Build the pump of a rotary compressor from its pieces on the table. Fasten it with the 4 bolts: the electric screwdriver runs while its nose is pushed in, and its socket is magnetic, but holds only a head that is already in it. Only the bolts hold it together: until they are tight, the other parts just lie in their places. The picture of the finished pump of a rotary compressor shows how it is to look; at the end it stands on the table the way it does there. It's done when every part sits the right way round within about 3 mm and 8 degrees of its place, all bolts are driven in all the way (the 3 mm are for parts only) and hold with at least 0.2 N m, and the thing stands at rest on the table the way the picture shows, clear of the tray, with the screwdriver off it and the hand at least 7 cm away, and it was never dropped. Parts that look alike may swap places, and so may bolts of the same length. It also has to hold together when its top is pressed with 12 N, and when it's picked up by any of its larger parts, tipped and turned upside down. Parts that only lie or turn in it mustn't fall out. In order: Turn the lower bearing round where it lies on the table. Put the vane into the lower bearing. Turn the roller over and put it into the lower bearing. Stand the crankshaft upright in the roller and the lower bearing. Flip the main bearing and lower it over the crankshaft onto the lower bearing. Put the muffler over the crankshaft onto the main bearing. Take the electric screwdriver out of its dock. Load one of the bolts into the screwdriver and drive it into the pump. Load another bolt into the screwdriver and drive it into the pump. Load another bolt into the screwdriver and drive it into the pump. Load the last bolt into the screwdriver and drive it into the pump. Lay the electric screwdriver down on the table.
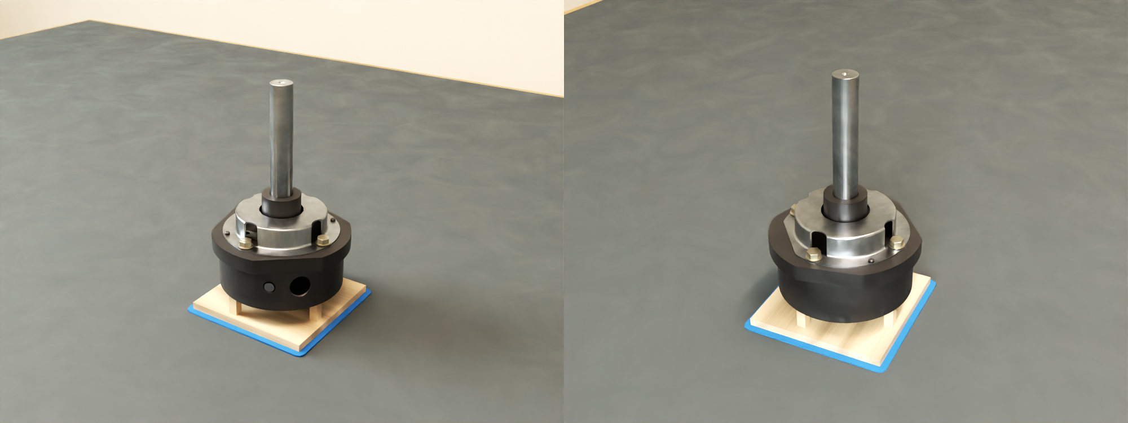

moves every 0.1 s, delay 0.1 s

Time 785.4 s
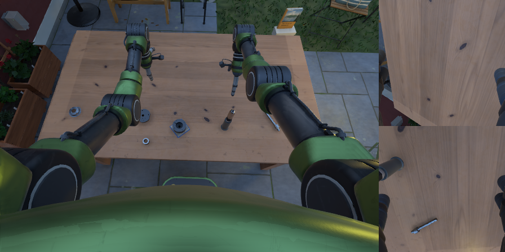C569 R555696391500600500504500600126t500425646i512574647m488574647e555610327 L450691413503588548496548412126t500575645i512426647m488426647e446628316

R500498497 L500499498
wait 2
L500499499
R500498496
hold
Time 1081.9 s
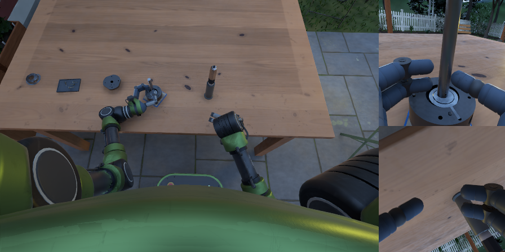C568 R537688333478582554408464517040t500471629i512528630m488528631e568651229 L456688372555494583584500445022t500520630i512481631m488481631e442652265

hold
Lt500503500i500497500m500496500
L498500496t500504500i500496500m500496500
L496500492
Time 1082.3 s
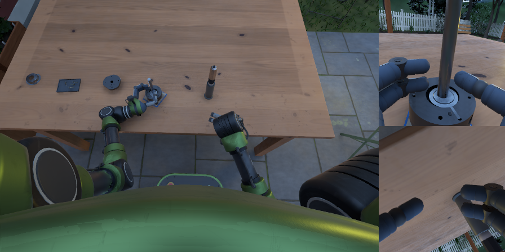C568 R537688333478582554408464517040t500471629i512528630m488528631e568651229 L456688372555494583584500445029t500524630i512477631m488477631e442652265

L492499487t500505500i500495500m500496500
L489497482
L487493478m500497500
L485489476
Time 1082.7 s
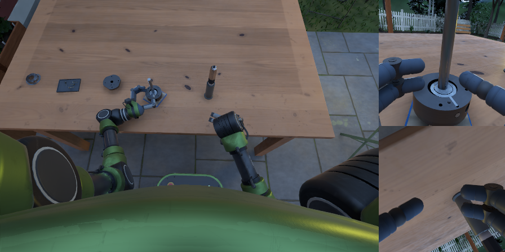C568 R537688333478582554408464517040t500471629i512528630m488528631e568651229 L452687367555494583584500445038t500528630i512473631m488473631e443653261

L487488479
L490489484
L495493490
hold
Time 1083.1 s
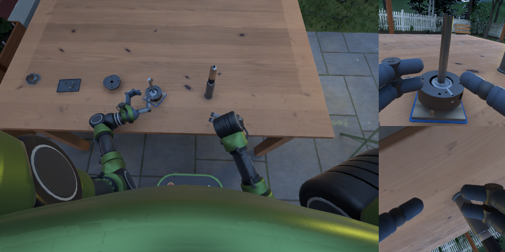C568 R537688333478582554408464517040t500471629i512528630m488528631e568651229 L449684361555494583584500445039t500529630i512473631m488472631e445653257

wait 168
Lt500501500i500499500m500499500
Lt500506505i500494505m500494505
Lt500521514i500480514m500480514
Lt500536516i500465516m500465516
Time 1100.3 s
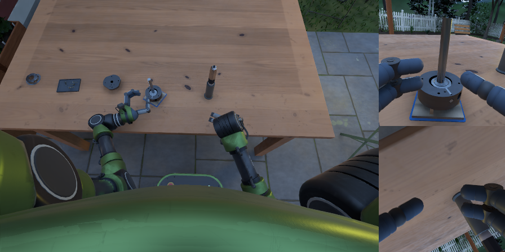C568 R537688333478582554408464517040t500471629i512528630m488528631e568651229 L449684361555494583584500445046t500532633i512469634m488469634e445653256

Lt500536510i500462509m500462509
Lt500523503i500474502m500474502
Lt500512499i500487499m500487499
Lt500506499
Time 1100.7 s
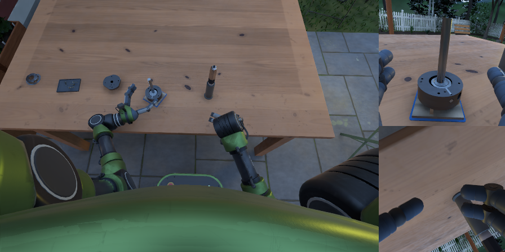C568 R537688333478582554408464517040t500471629i512528630m488528631e568651229 L449684361555494583584500445122t500569646i512430647m488430647e445653256

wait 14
Lt500499500i500501500m500501500
L498500500498499500500
L496501500496498500500t500499500i500502500m500502500
L493503502492495500500t500499500i500501500m500501500
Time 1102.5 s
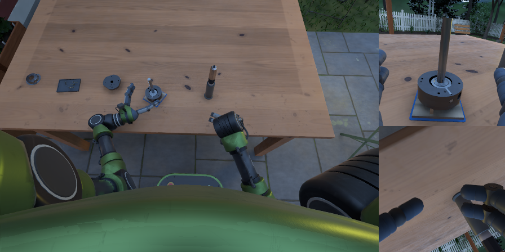C568 R537688333478582554408464517040t500471629i512528630m488528631e568651229 L448684361555495584584499445126t500574645i512427647m488427647e445653256

L489506504487493499500t500498500i500502500m500502500
L484508506481489499500t500497501i500502501m500502501
L478509508476486498500t500492503i500506502m500506502
L474510509471483498500t500484504i500512503m500512503
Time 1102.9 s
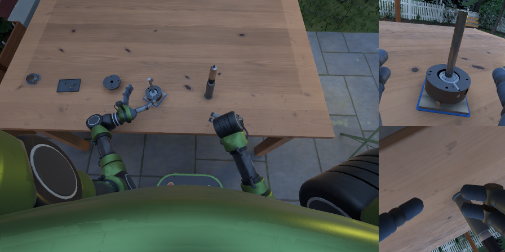C568 R537688333478582554408464517040t500471629i512528630m488528631e568651229 L445686362548506587587492452126t500572646i512429647m488429647e446653254

L470509510469481497500t500476505i500518504m500518504
L469507510468480497500t500477503i500518503m500518503
L468504510468479496500t500477500i500518501m500518501
L468500511467479496500t500488499i500510500m500510500
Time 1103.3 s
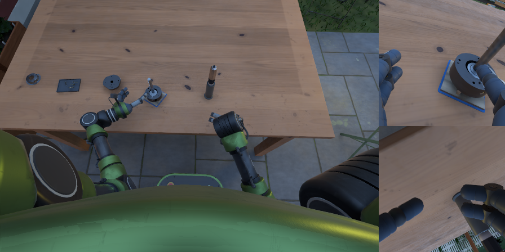C568 R537688333478582554408464517040t500471629i512528630m488528631e568651229 L435690366531535588594476476088t500550651i512445651m488445651e448654252

L468497512468478496500t500488497i500511499m500511499
L468494514468478495500t500521495i500490496m500490496
L468492516469477495500t500507496i500502496m500502496
L468490519469477495500t500513497i500493497m500493497
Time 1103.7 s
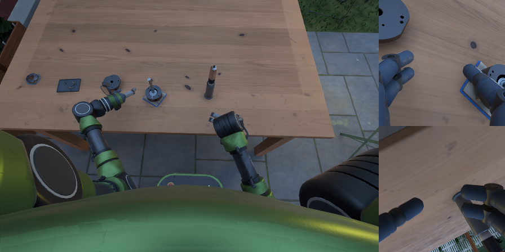C568 R537688333478582554408464517040t500471629i512528630m488528631e568651229 L424690370514566574594468510065t500538649i512457650m488457650e446653255

L469490522469476495500t500508498i500493498m500493498
L471490525469476495500t500510499i500489499m500489499
L472490527470475495500
L475491527471476495500
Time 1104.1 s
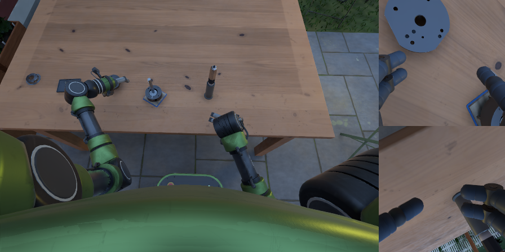C568 R537688333478582554408464517040t500471629i512528630m488528631e568651229 L412688378502590544583474550092t500555645i512446647m488446647e437651272

L477492526472476496500m500499500
L482492522475479496500
L486492518479482497500
L491494512485486498500
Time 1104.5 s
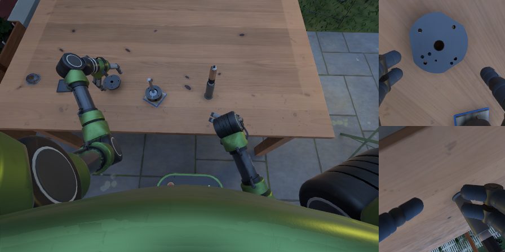C568 R537688333478582554408464517040t500471629i512528630m488528631e568651229 L405686385500599517567488573096t500557645i512444646m488444646e431645286

L494496508489490499500
L497497504494494500500
hold
hold
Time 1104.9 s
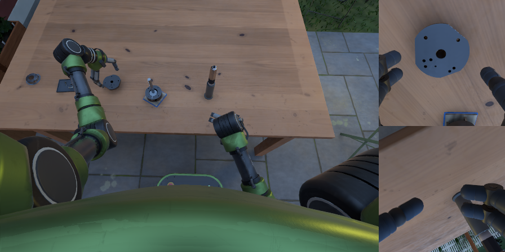C568 R537688333478582554408464517040t500471629i512528630m488528631e568651229 L402685388501600501556498583096t500557645i512444646m488444647e428640295

hold
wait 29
L500501499
L500504499
L500509499499501500500
